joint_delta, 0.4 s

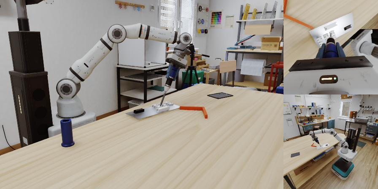R joints 46 39 62 -14 101 72, 419 -447 930, -43 9 -90, -79 45 42, 33. Torso joints 306. Base. Camera -614 -1079 1147, 75 61 -25, 63 -78 0

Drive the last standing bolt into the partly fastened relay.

R517458524545444485467
